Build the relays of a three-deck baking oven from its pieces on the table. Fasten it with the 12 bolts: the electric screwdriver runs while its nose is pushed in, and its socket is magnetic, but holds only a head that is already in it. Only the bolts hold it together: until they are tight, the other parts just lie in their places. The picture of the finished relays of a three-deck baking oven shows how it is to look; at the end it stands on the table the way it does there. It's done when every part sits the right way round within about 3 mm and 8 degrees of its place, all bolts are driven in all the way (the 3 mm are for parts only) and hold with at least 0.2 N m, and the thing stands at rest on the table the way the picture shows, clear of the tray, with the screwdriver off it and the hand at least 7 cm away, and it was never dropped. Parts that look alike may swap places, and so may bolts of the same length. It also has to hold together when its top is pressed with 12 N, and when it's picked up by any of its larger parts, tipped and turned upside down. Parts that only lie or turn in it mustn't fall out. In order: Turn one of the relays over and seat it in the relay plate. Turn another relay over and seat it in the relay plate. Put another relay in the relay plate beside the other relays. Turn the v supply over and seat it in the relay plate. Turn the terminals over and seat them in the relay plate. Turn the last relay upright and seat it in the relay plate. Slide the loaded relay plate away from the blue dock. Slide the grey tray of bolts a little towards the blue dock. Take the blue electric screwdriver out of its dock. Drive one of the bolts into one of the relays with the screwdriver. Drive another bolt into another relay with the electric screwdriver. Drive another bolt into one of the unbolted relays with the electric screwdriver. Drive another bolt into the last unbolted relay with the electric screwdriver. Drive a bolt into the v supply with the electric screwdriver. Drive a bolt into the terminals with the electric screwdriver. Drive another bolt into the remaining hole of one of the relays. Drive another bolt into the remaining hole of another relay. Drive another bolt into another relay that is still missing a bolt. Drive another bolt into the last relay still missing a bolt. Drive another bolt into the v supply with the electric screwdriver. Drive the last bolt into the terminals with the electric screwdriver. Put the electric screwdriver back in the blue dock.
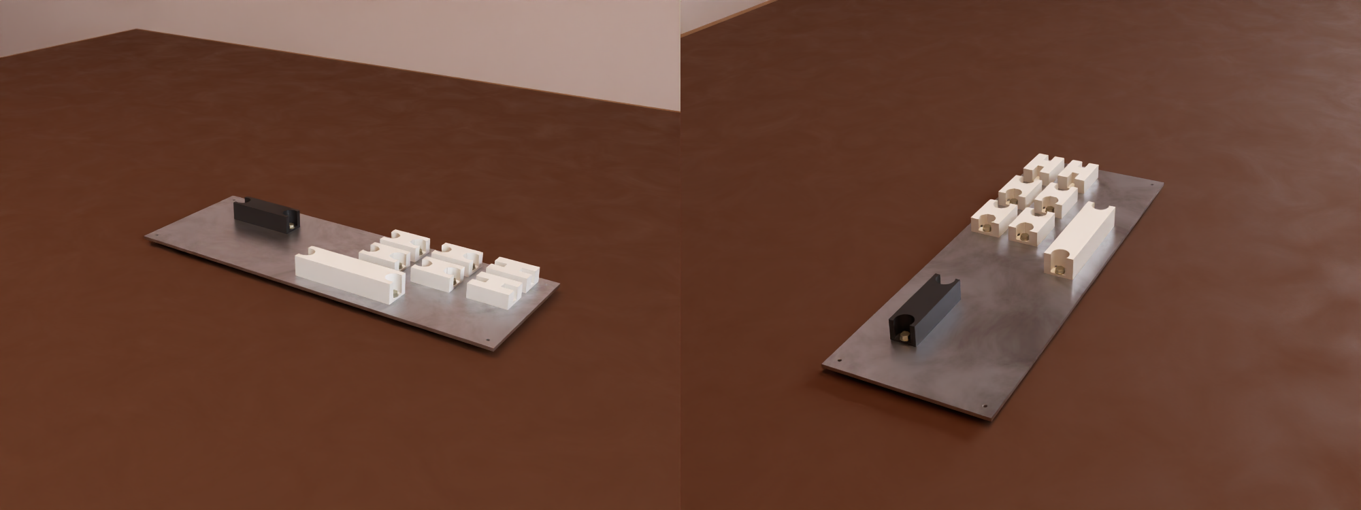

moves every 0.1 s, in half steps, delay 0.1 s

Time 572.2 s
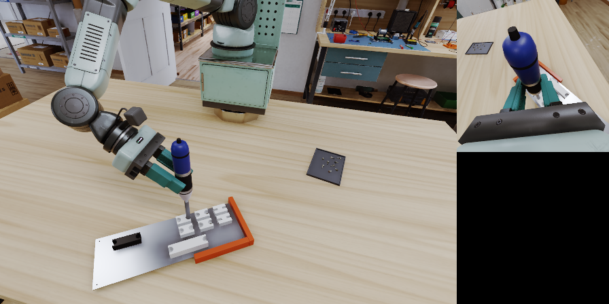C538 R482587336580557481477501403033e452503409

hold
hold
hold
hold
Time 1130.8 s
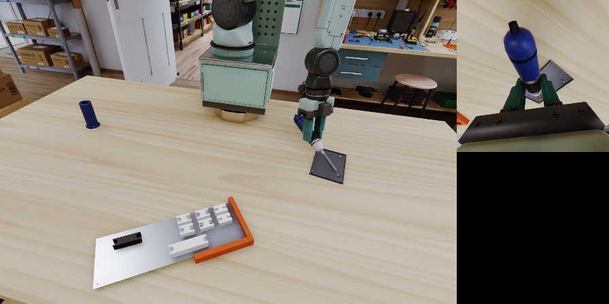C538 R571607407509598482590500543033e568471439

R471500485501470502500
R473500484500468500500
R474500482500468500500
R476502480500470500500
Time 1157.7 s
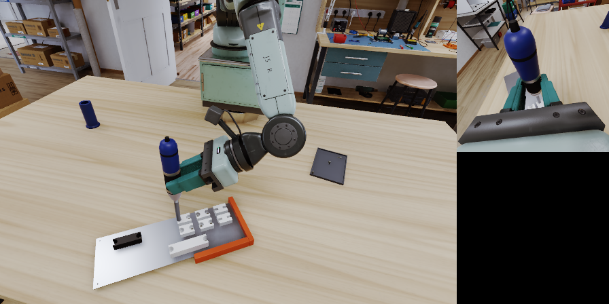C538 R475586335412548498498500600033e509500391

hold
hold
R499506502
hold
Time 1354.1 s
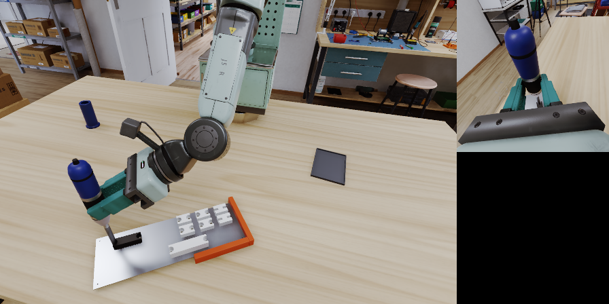C538 R444586319414545475472500596033e510503390

R500500500
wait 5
R500502500
R500504500
R500506500
R500508500
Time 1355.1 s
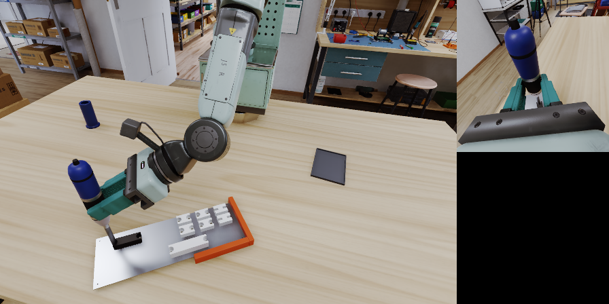C538 R444586319414545475472500596033e510503390

R500508500
R500508500
R500508500
hold
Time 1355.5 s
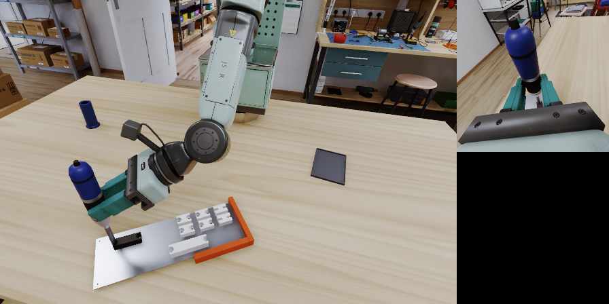C538 R444587319414545475472500596033e510503390

hold
R500508500
hold
hold
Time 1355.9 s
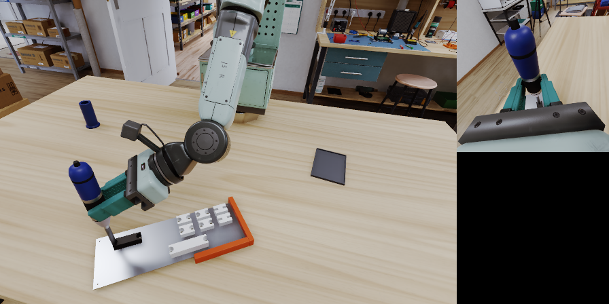C538 R444587319414545475472500596033e510503390

hold
hold
hold
R501508502
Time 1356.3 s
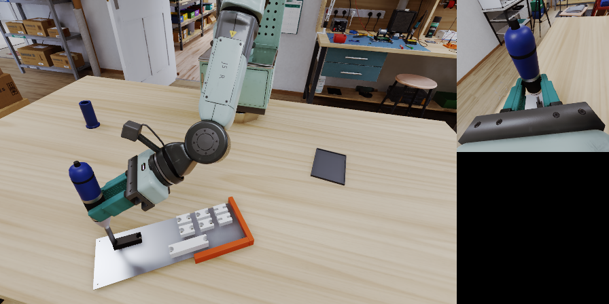C538 R444587319414545475472500596033e510504390

hold
R500508500
hold
hold
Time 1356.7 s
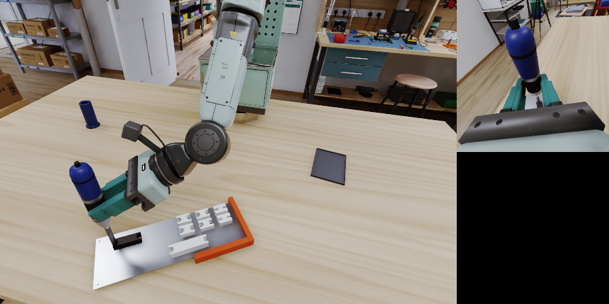C538 R444587319414545475472500596033e510504390

hold
hold
hold
R500508500
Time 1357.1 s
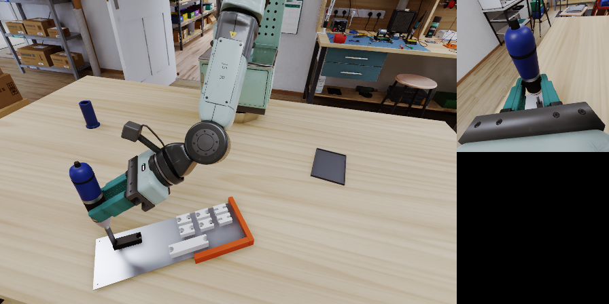C538 R444587319414545475472500596033e510504390

hold
hold
hold
hold
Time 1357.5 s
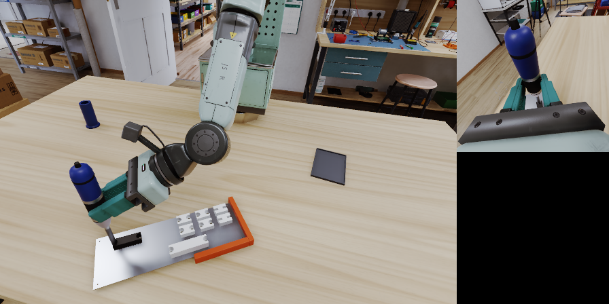C538 R444588319414545475472500596033e510504390

R500508500
hold
hold
hold
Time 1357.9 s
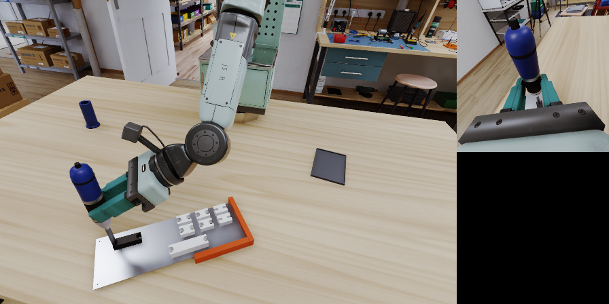C538 R444588319414545475472500596033e510504390

hold
hold
hold
hold
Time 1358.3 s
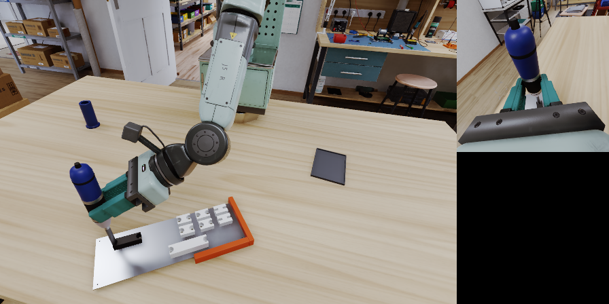C538 R444588319414545475472500596033e510504390

hold
hold
hold
hold
hold
hold
hold
R500508500
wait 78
R498506501
R496500499501500496500
R489496497503500489500
R477500492507500480500
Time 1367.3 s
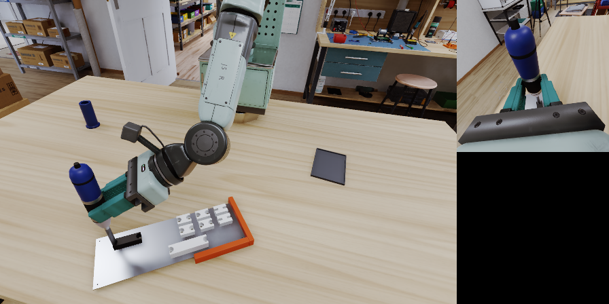C538 R443588319415546475472500596033e510504390

R468502488509500473500
R465506486510500468500
R465508486512500468500
R465510485512500468500
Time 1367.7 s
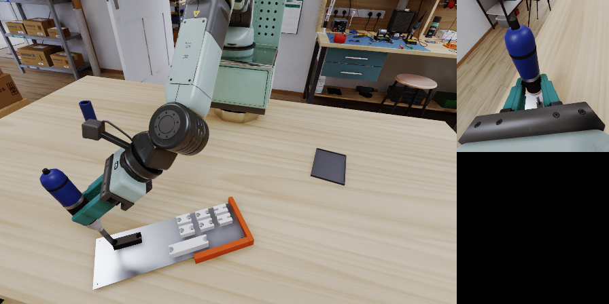C538 R437588317425564480472498596033e496500391

R465510486511498470500
R470506487506498476500
R474494488504500484500
R475476490504500491500
